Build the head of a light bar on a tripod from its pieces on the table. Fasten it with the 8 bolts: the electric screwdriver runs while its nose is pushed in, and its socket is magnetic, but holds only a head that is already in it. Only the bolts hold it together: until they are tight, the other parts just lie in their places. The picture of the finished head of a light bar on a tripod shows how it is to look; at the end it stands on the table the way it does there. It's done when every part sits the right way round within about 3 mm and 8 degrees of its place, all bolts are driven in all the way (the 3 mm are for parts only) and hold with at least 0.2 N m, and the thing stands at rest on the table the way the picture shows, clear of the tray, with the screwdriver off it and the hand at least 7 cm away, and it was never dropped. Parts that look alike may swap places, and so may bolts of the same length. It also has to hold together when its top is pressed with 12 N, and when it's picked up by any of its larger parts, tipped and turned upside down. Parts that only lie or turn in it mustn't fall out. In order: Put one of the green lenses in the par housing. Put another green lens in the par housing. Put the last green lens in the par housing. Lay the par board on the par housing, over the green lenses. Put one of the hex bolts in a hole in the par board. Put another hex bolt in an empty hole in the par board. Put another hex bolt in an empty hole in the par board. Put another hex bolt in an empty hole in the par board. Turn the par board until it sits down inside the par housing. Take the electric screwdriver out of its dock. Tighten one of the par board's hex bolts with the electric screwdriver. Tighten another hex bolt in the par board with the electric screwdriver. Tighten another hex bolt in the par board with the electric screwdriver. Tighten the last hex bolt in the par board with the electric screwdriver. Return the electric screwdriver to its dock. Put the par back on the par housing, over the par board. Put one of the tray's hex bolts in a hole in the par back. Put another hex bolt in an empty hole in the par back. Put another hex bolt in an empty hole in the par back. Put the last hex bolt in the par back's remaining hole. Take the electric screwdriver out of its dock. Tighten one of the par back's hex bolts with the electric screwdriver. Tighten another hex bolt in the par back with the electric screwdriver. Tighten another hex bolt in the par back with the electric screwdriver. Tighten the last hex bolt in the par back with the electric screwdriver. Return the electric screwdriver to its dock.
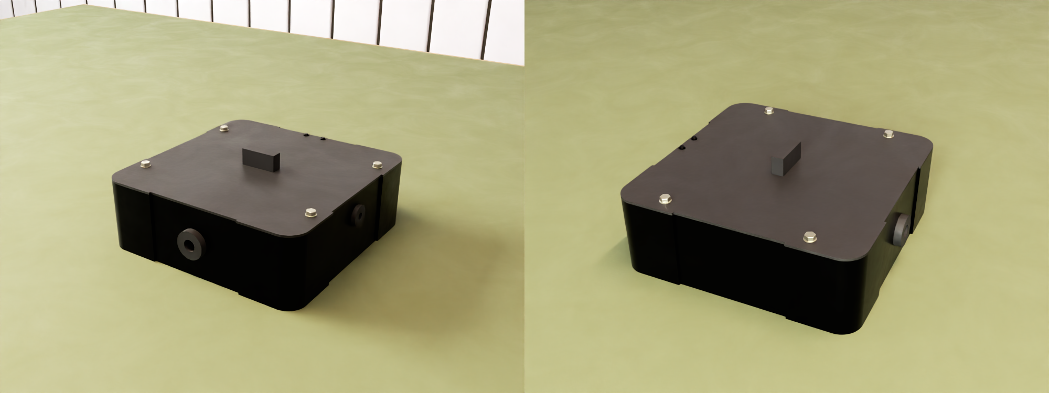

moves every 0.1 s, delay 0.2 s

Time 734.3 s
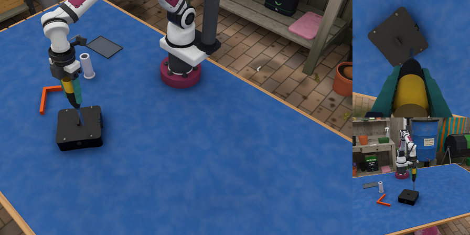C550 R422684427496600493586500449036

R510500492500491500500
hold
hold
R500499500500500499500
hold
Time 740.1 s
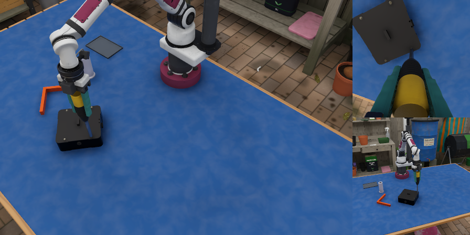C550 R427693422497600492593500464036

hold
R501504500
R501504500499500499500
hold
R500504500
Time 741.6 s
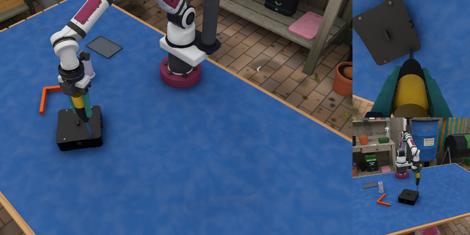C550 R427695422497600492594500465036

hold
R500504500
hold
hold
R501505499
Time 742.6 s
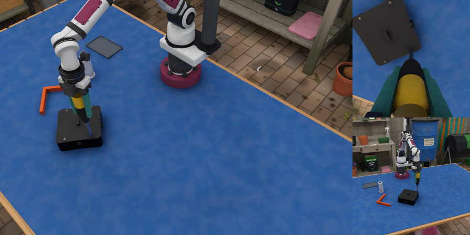C550 R427695422497600493594500465036

hold
hold
hold
hold
hold
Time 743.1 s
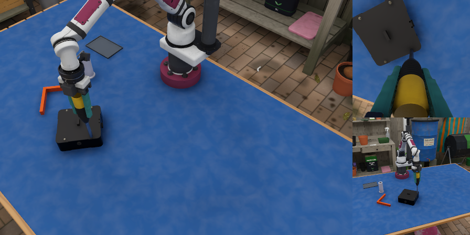C550 R427695422497600493594500465036

R500504499
hold
hold
hold
hold
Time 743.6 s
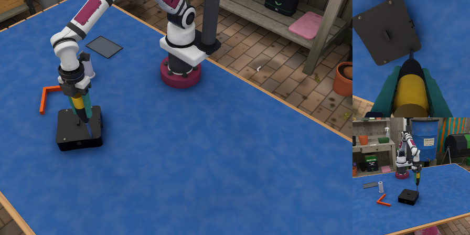C550 R427695422497600493594500465036

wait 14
R501504500
hold
hold
hold
hold
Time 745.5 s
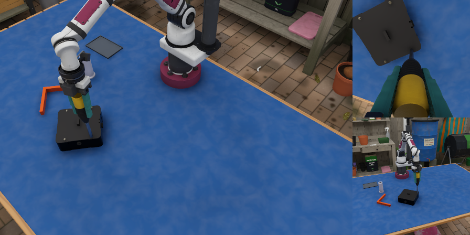C550 R427695422497600493593500465036

hold
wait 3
R500502500
R500500500499499500500
R501498500499496500500
R500498499500495500500
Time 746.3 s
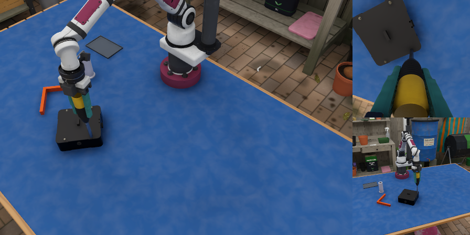C550 R427695422497600492594500465036

R499498498
R499498498
R501497499499499500500
R502497500
R502496501
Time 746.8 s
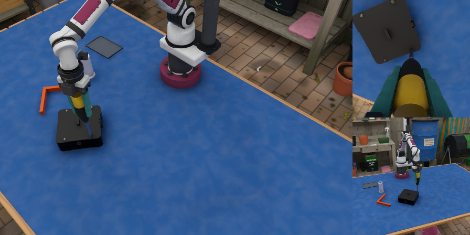C550 R427694422498600493595500469036

R500497501
R499497501
R498499500
R499498498
hold
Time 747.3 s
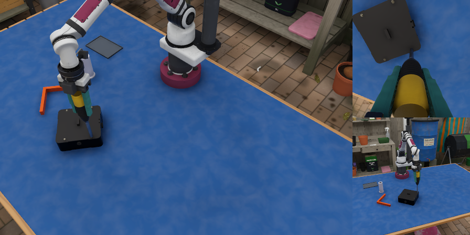C550 R427693422498600492595500470036

R501498499
R502499500
R501499501
R499498501
R499498501
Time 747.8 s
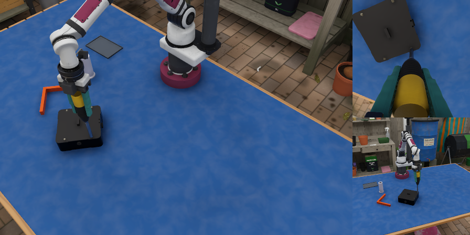C550 R427693422498600492595500470036

hold
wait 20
R500498500
R499492499
R495485498
R481483496
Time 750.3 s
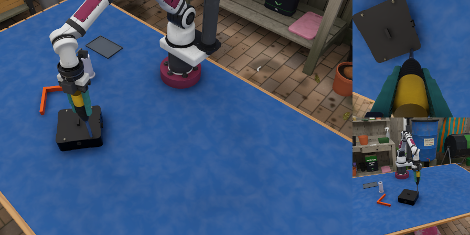C550 R427693422498600492595500470036

R467484494
R459487494
R460490495
R467494497
R477498498
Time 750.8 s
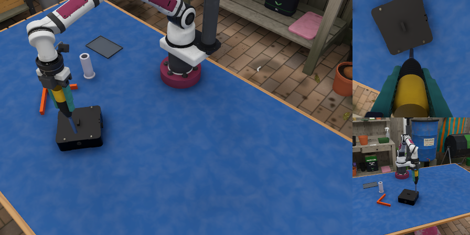C550 R413685420498600493595499470036

R487500499
hold
hold
hold
hold
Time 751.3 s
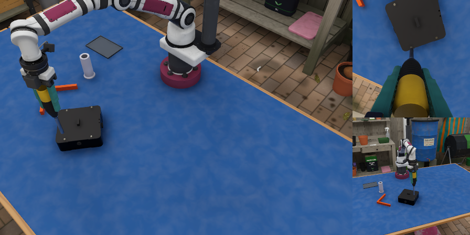C550 R405685419498600492595500470036

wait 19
R500502499
R500508499
R501511499
R501510500
R500506500
hold
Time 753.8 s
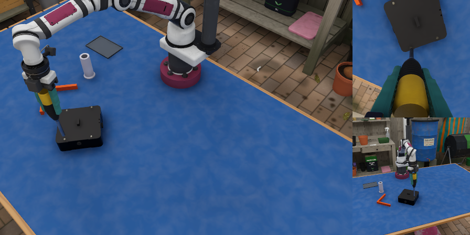C550 R405688419498600492595500470036

hold
hold
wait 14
R499501500
R498503500
R499505500
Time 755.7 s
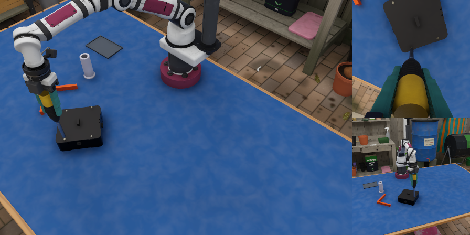C550 R405689419498600492595500470036

R500505500
R500506500
R500506500
R500506500
R500506500
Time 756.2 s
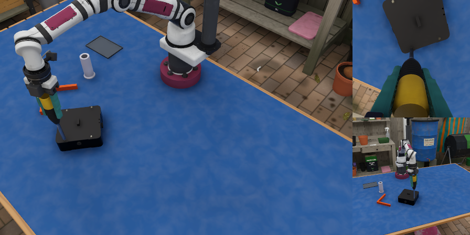C550 R405693419498600492595500470036

R500506500
hold
R501504500
R501504500
R501505500
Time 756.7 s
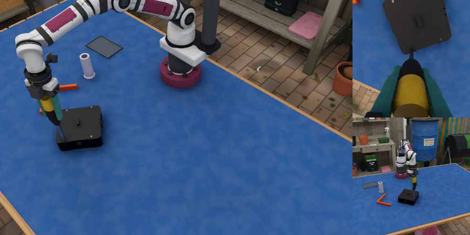C550 R405694419497600492595500470036

R500506500
hold
hold
hold
R500506499
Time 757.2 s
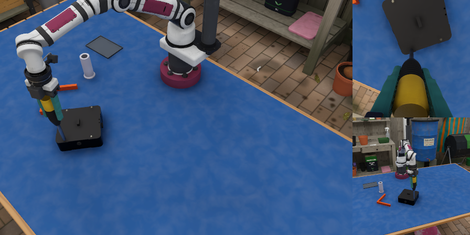C550 R405694419497600492595500470036

hold
hold
R500505500
hold
hold
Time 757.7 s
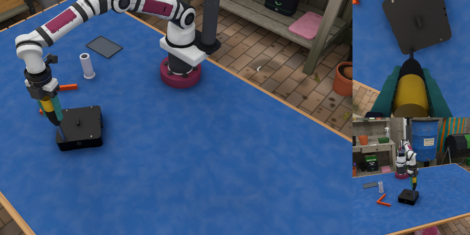C550 R405695419497600492595500470036

R500505500
R500506500
hold
hold
hold
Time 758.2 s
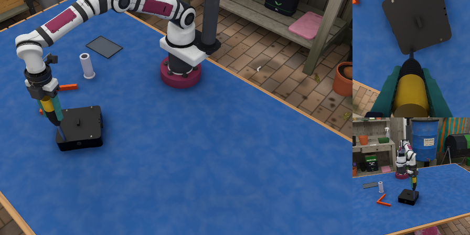C550 R405695419497600492595500470036

hold
hold
hold
hold
hold
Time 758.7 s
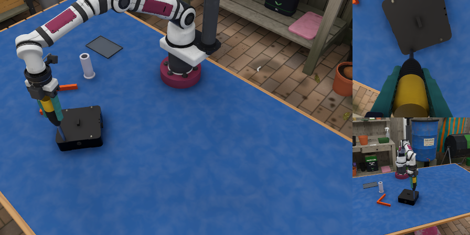C550 R405695419497600492595500470036

hold
hold
R500506500
hold
hold
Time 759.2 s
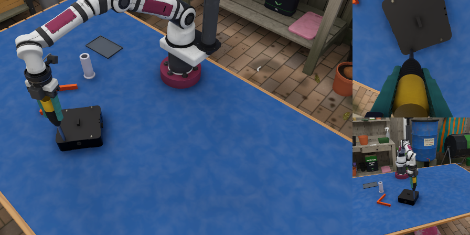C550 R405695419497600492595500470036

hold
R500505499
hold
R500505500
hold
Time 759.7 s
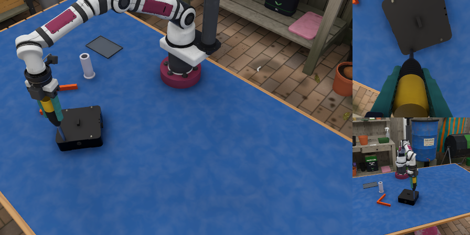C550 R405695419497600492595500470036

hold
hold
R500506500
hold
hold
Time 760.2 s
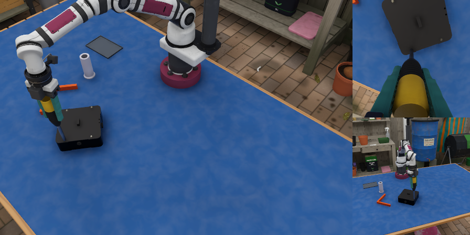C550 R405695419497600492595500470036

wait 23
R500505500
R500503500
R500501500500499500500
R500499500500496500500
R500498499500495500500
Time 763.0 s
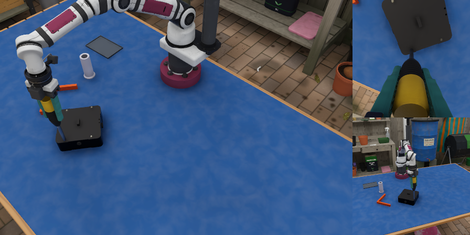C550 R405695419497600492595500470036

R499499499
R499499499
R500499499
R501499500
R501499501
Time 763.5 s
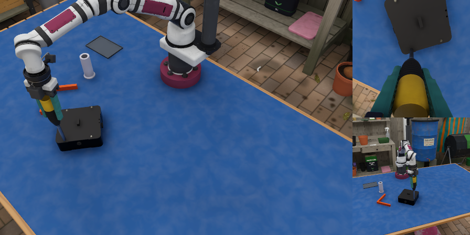C550 R404694419498600493597500474036

R500498501
R499498501
R498498500
R499497498
hold
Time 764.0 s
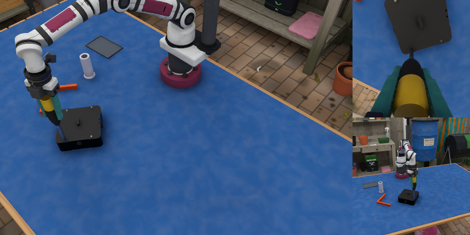C550 R405694419498600492597500474036

R501497498
R501498500
R500497500
hold
hold
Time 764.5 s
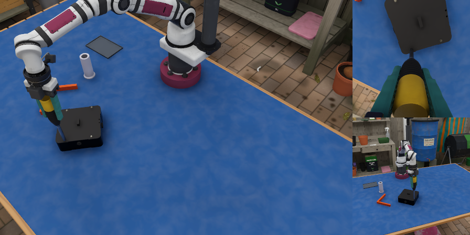C550 R405694419498600493597501474036

R500499501
hold
hold
hold
hold
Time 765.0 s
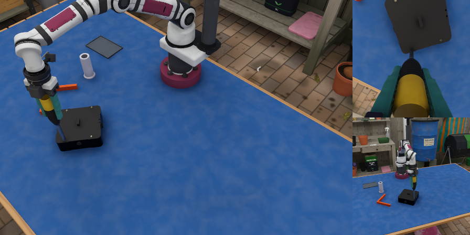C550 R405694419498600492597500474036

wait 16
R500496500
R500489501
R503486507500496500500
R507488517500490500500
R511492525500485500500
R513493529500483499500
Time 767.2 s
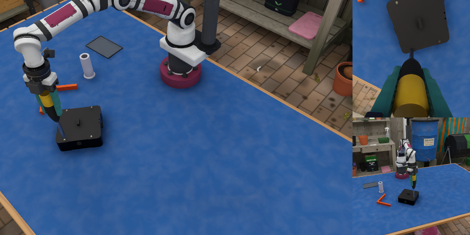C550 R405690420498600492598500478036

R513494530501482499500
R513494530501482500500
R514494530501482500500
R515494530501482499500
R516494528501482499500
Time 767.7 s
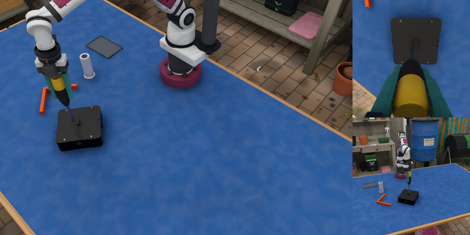C550 R411687435500600491600501508036

R516495527501482499500
R515496526501482500500
R515498524501484500500
R513498521500486500500
R510499516500489499500
